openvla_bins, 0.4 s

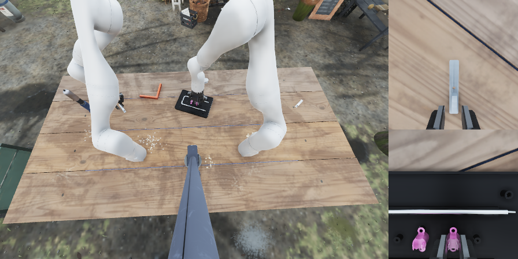R 19 -192 888, 0 36 93, 95 30 -11, 14. L -497 -158 856, 0 36 93, 78 -59 23, 21. Camera 800, 0 -36 -93

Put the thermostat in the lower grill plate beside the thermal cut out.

128 128 129 128 128 128 88 128 128 128 128 128 128 62
